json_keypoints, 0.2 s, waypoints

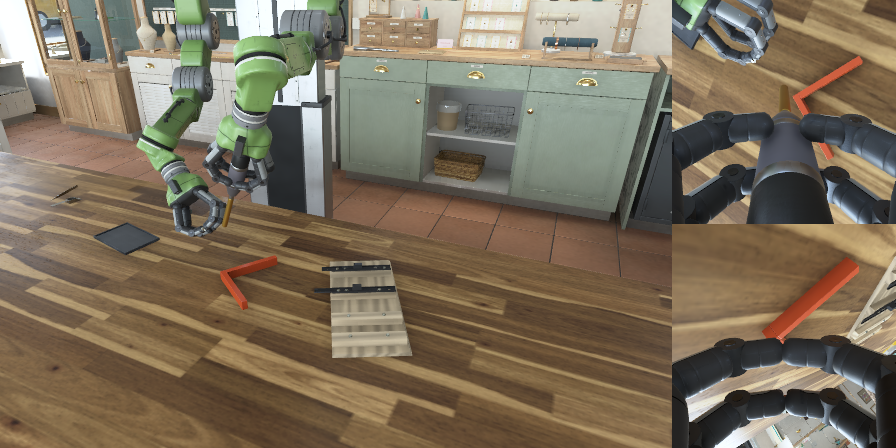R 507 22 79, 39 63 -67, -31 78 55, 0, tips 18 -7 129, 18 6 128, -18 7 129, -18 -7 129. L 587 137 244, -23 -39 -89, -21 92 -34, 14, tips 19 16 129, 18 -14 130, -18 -9 129, -18 11 129. Base. Camera 1371 530 589, -86 -21 -46, -23 97 -1
{"right": {"points": [460.9, -53.3, 160.1, 510.4, 14.7, 73.9, 504.3, 30.2, 84.9], "thumb": [18.4, -6.6, 129.0], "index": [18.4, 6.3, 128.3], "middle": [-18.4, 7.4, 129.0], "ring": [-18.4, -6.9, 128.9]}, "left": {"points": [615.0, 183.3, 351.5, 583.7, 152.5, 238.5, 590.8, 121.5, 250.1], "thumb": [18.7, 15.9, 129.4], "index": [18.4, -13.9, 130.1], "middle": [-18.4, -9.0, 129.0], "ring": [-18.4, 10.7, 129.4]}, "base": [0.0, 0.0, 0.000]}

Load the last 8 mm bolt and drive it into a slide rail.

{"right": {"points": [472.0, -39.5, 153.7, 527.5, 35.7, 77.7, 515.2, 49.6, 85.2], "thumb": [18.4, -5.9, 127.8], "index": [18.4, 4.8, 127.5], "middle": [-18.4, 4.1, 127.0], "ring": [-18.4, -3.7, 126.9]}, "left": {"points": [614.8, 183.4, 352.0, 585.0, 146.3, 241.4, 589.1, 128.0, 248.2], "thumb": [18.7, 8.8, 124.8], "index": [19.4, -2.0, 122.2], "middle": [-17.4, -6.0, 127.0], "ring": [-18.4, 3.7, 125.4]}, "base": [-0.1, 0.0, 0.000]}
